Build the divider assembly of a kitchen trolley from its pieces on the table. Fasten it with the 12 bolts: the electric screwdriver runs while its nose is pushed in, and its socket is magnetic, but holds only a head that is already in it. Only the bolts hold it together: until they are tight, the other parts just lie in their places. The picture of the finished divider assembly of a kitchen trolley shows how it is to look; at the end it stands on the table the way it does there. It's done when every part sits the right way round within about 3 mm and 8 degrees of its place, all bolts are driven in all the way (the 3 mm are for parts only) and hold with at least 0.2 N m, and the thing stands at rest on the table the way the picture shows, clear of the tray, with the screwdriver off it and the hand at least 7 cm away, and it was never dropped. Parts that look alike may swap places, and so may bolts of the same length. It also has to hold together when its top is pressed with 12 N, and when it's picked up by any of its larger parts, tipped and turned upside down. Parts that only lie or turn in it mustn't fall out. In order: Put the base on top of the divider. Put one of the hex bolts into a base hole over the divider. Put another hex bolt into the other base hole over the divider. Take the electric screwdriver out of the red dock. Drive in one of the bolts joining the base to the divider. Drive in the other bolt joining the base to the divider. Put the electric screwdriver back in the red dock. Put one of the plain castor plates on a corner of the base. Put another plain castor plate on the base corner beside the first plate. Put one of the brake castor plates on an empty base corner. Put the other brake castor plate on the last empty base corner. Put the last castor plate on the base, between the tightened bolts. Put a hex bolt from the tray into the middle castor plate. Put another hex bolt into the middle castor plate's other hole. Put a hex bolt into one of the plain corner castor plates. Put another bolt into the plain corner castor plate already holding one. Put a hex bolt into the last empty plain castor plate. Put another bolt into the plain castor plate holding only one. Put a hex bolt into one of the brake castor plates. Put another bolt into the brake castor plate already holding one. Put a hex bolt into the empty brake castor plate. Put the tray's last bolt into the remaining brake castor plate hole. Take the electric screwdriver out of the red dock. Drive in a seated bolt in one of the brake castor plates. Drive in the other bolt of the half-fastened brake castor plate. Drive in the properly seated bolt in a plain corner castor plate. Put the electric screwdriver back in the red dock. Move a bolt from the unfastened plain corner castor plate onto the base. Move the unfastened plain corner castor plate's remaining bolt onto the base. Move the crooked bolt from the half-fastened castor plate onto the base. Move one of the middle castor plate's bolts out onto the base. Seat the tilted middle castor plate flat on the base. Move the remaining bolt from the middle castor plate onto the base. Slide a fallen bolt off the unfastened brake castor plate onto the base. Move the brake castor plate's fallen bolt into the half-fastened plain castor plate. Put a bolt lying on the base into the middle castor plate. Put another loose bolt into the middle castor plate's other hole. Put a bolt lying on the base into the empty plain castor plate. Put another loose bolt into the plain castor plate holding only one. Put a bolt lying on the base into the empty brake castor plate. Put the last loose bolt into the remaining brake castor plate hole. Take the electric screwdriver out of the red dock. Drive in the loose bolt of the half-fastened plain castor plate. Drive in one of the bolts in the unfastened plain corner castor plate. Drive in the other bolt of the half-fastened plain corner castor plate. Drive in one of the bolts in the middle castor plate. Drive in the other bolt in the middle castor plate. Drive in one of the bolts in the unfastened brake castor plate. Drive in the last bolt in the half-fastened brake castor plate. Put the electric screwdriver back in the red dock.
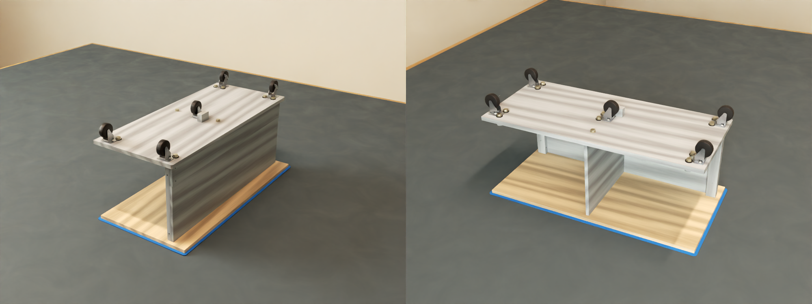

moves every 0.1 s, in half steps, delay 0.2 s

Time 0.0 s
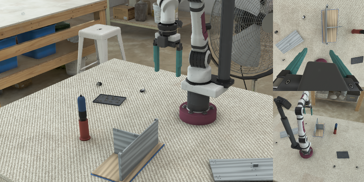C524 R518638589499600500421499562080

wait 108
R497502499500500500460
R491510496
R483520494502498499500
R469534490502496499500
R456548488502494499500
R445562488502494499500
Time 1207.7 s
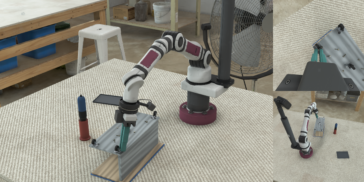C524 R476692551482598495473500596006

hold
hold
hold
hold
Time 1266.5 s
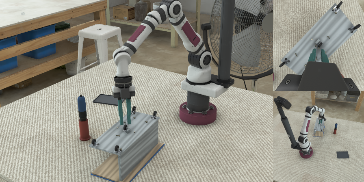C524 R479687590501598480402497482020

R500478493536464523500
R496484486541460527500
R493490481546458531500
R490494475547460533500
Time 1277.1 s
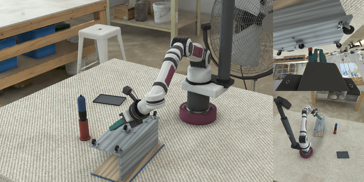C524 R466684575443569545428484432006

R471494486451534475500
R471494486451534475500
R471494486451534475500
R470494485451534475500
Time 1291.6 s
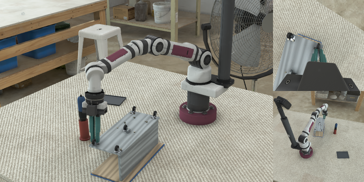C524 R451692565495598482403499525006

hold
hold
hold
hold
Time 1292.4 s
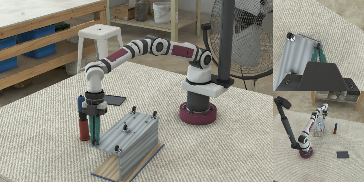C524 R451692565495598482403499525006

hold
hold
hold
hold
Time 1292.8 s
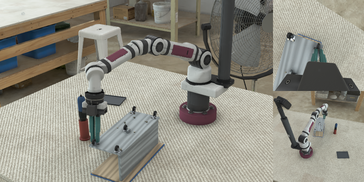C524 R451692565495598482403499525006

hold
hold
hold
hold
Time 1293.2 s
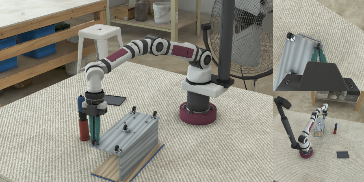C524 R451692565495598482403499525006

hold
hold
hold
hold
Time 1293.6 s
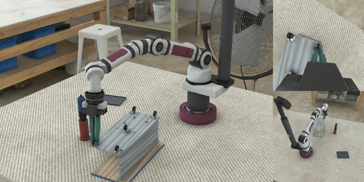C524 R451692565495598482403499525006

hold
hold
hold
hold
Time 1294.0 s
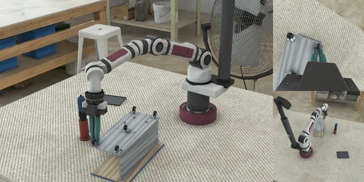C524 R451692565495598482403499525006

hold
hold
hold
hold
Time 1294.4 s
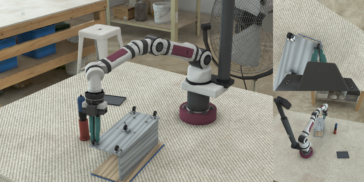C524 R451692565495598482403499525006

hold
R500502500500502500504
hold
hold
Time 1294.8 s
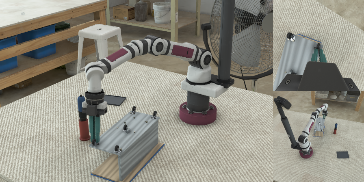C524 R451692565495598482403499525006

R500498500
R501492502
R502482503
R503474505500500500510
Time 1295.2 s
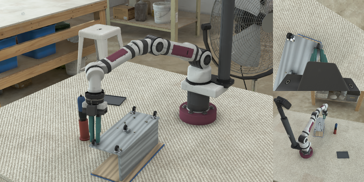C524 R451692565495598482403499526010

R506468510500506496500
R510468517498514489500
R517474525493526481500
R521482532492538474500
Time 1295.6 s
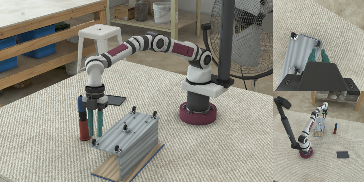C524 R452686567496598482404501529020

R527492535493548467500
R531500538491552461500
R533502537492552458500
R532502535492554458500
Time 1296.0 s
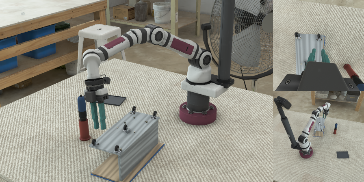C524 R457683574509597476419521554020

R530502531493554456500
R530502531493552456500
R527502531493550456500
R524500530495550455500
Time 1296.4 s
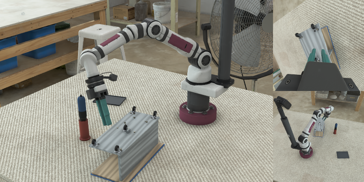C524 R463684581526589463456545578020

R523500528495550455500
R523500528495550455500
R523500528496548454500
R523498528496548454500
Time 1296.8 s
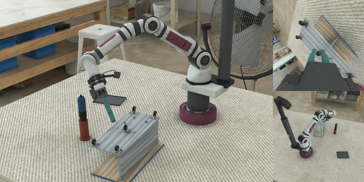C524 R468684588536577448503555583020

R520500527495548452500
R518500527497546451500
R517500525497546451500
R516502523495546452500
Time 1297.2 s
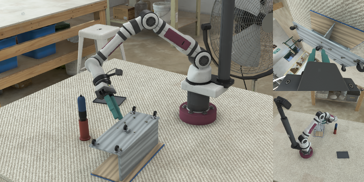C524 R473684594539562432550548572020

R514504524495546452500
R513506523498544453500
R510508522498540457500
R508510518498536464500
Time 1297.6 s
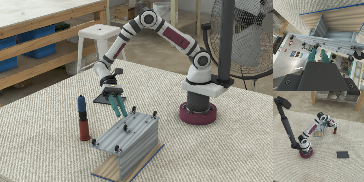C524 R476684599532547418585525547020

R506508515498526473500
R505504509501516481500
R503502505501508490500
hold
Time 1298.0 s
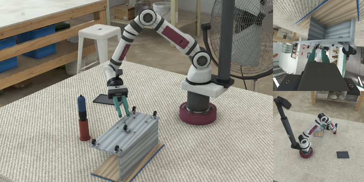C524 R478686603522540411597503525020

hold
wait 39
R499502498
R500504496
R499508491500502500494
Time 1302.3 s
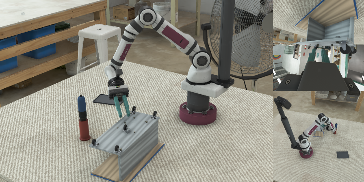C524 R478686603521540411597500523020

R499514487
R499518487500502500500
R500518488500502500497
R500514493
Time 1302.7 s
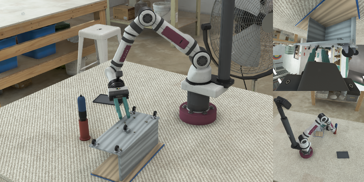C524 R478688601521540411597500523015

R501508497
R499504498
hold
hold
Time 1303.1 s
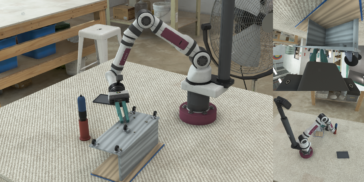C524 R478691599520539410598500522012

R500502500500500500496
hold
hold
R500502500501500502497
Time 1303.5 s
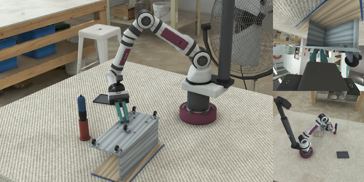C524 R478691599520539410598500522012

hold
hold
hold
hold
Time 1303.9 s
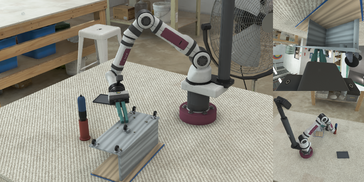C524 R478691599520539410598501522006

hold
hold
hold
hold
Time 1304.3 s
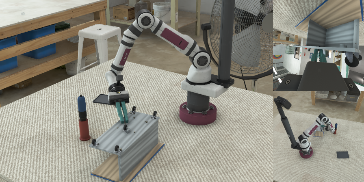C524 R478691599520539410598501522006

hold
hold
hold
hold
hold
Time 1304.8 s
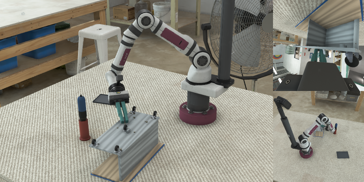C524 R478691599520539410598501522006

hold
hold
hold
hold
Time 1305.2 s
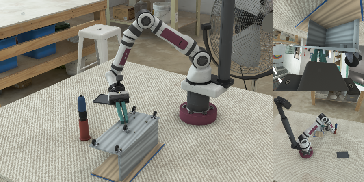C524 R478691599520539410598501522006

hold
hold
hold
hold
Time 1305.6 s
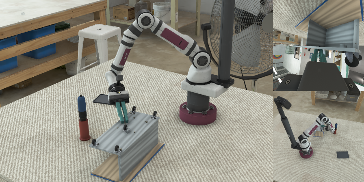C524 R478691599520539410598501522006

hold
hold
hold
hold
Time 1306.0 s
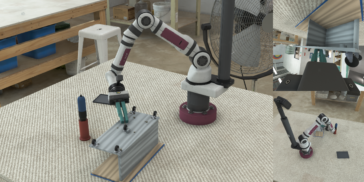C524 R478691599520539410598501522006

hold
hold
R501498502
R501494502
